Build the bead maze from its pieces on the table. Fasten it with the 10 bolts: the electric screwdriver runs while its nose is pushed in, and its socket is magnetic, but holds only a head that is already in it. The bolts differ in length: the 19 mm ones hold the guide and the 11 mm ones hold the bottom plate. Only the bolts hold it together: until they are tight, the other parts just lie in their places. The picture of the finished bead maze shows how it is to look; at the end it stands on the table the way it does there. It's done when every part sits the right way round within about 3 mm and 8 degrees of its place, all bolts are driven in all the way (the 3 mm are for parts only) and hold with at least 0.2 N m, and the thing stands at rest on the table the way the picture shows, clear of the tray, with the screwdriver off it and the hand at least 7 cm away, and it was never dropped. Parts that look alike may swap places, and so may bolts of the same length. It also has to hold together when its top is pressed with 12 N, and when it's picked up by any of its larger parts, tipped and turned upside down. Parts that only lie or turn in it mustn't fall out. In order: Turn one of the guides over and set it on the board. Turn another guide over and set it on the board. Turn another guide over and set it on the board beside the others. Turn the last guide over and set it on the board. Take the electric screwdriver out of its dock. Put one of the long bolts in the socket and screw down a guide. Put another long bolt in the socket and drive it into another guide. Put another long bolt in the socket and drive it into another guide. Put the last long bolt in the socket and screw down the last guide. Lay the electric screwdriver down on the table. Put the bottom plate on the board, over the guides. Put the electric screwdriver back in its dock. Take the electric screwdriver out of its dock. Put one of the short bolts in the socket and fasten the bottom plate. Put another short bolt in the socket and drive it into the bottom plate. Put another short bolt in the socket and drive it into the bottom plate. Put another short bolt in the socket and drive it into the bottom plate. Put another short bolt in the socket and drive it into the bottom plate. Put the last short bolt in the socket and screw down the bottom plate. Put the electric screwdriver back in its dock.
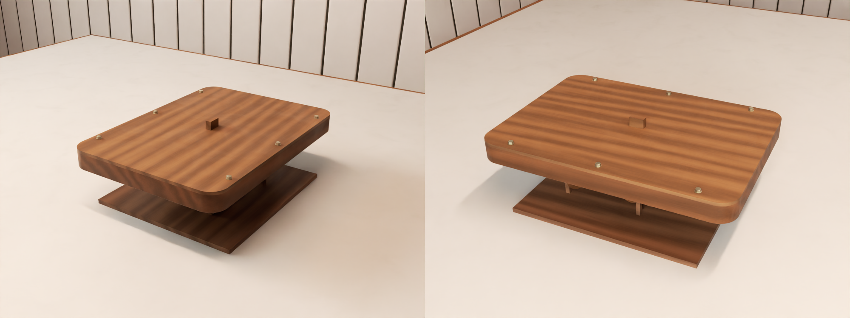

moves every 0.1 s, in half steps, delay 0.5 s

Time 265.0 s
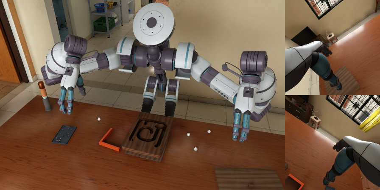C535 R424654462500600500473500404119t521487652i530630654m506630655e365669551 L593656420500600500527500596119t521513652i530370654m506370654e650691492

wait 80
R500498500 L500498500
R500490500e498486505 L500490500e501490502
R501474502e498466510 L501474502e502474504
R500458504e498448514 L502458504e503458507
R500448504e500440513 L502446504498500501500e503446507
R501438502498500501500e500432513 L501440502e502438508
R502434499e501426513 L500434500e501432506
R499430498e501422513 L499432498e498428505
R499432498e503424512 L499432498e497430508
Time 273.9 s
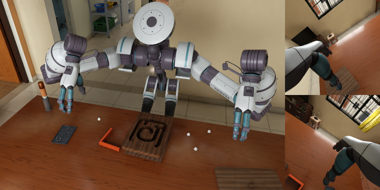C535 R424652462500600500473500404119t521487652i530630654m506630655e365665552 L593654420500600500527500596119t521513652i530370654m506370654e650689492

R500436500e503430512 L498436501e495434509
R500446500e503440512 L500444500e494442511
R499458498e502454510 L501458497e492454512
R499476498e503468507 L501476497e492470510
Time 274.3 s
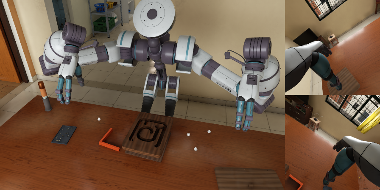C535 R424640462499600499473499404119t521487652i530630654m506630655e365652554 L593641421500600499527501596119t521513652i530370654m506370654e650677493

R501492497502500499500 L499492498502500499500
R501502497 L497502499
R499504498
hold
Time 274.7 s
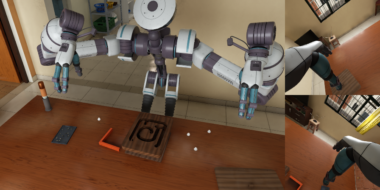C535 R424626462499600499473499404119t521487652i530630654m506630655e365637556 L593628421500600500527501596119t521513652i530370654m506370654e650663494

hold
hold
hold
hold
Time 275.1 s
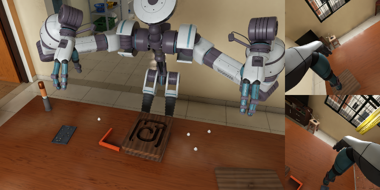C535 R424624462500600500473500404119t521487652i530630654m506630655e366633557 L593625421500600500527500596119t521513652i530370654m506370654e650660494

hold
hold
hold
hold
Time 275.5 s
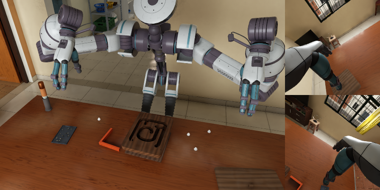C535 R424624462500600500473500404119t521487652i530630654m506630655e365633557 L593625421500600500527500596119t521513652i530370654m506370654e650660494

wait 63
B499501500
B491506500
B479514500
B466522499
B458527499
B457528500
L504498503 B463524500
B475516500
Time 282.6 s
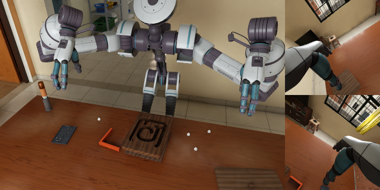C535 R424624462500600500473500404119t521487652i530630654m506630655e367633558 L593625421500600500527499596119t521513652i530370654m506370654e651660495

B490507499
hold
hold
hold
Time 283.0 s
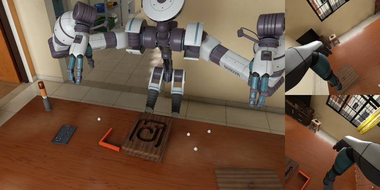C535 R439623475500600500473500404119t521487652i530630654m506630655e380633570 L608625434500600500527500596119t521513652i530370654m506370654e664659507

hold
hold
hold
hold
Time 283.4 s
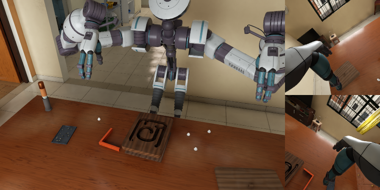C535 R444623480499600500473500404119t521486652i530630654m506630655e386633575 L613625439500600500527500596119t521514652i530370654m506370654e670660512

hold
hold
hold
hold
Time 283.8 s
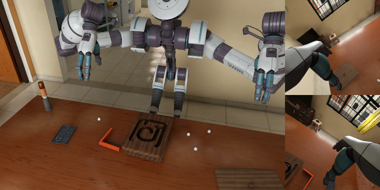C535 R444623480500600500473500404119t521486652i530630654m506630655e386633575 L613625438500600500527500596119t521514652i530370654m506370654e669659511

hold
hold
hold
hold
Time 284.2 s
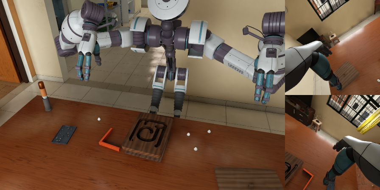C535 R443624480500600500473500404119t521486652i530630654m506630655e386633575 L612625438500600500527500596119t521514652i530370654m506370654e670660511

hold
hold
hold
hold
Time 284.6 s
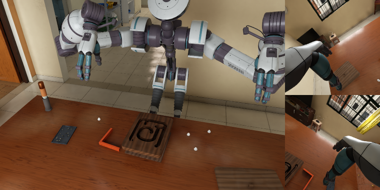C535 R444623480500600500473500404119t521486652i530630654m506630655e386633575 L613625438500600500527500596119t521514652i530370654m506370654e670660511

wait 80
Rm500499500
Ri497500500m500482500
Ri494500500m500450485
Ri493500499m502433457
Ri494500499m503446442
Rm503474455
Ri499500500m501493479
Rm500499494
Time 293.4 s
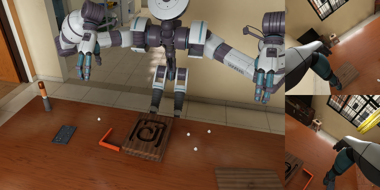C535 R444623480500600500473500404119t521486652i529630654m506626655e386633575 L613625438500600500527500596119t521514652i530370654m506370654e670660511

Rm500500498
hold
Li498500500m500515500
Li495500500m500548488
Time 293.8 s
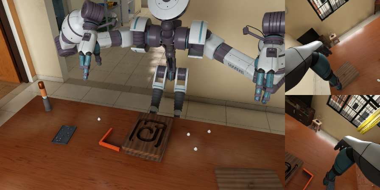C535 R444623480500600500473500404086t521486652i522629653m508556599e386633575 L613625438500600500527500596119t521514652i530370654m506370654e670660511

Li493500499m502569459
Li494500499m503556442
Lm503527453
hold
Lm500501493
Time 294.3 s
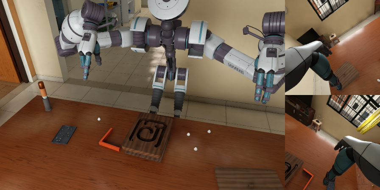C535 R444623480500600500473500404086t521486652i522629653m509554593e386633575 L613625438500600500527500596119t521514652i530370654m506373655e670660511

hold
hold
hold
hold
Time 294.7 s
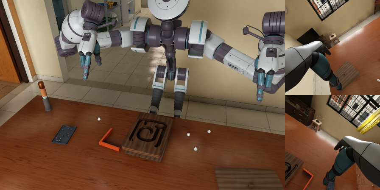C535 R444623480500600500473500404086t521486652i522629653m509554593e386633575 L613625438500600500527500596086t521514652i522371653m508444600e670660511

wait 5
R501504502500502500500t500502501i500492502 L499500498497500499500t500498501i499509502
R501514506503508496500t500505501i500488502e493492514 L493502490491500495500t500495501i499513502e513492509
R500532513507518490500t500508501i500486501e489488523 L485506478482500489500t500492501i500514501
R499554522510532484500t500511501i500488500e484486536 L475508465466500479500t500489501i500512500
R497578532514544478500t500512501i500490500e483498539 L463512453452502472500t500488501i500510500e507516510
R496592539517554474500i500490499e481496544 L454510449442506465500i500510498
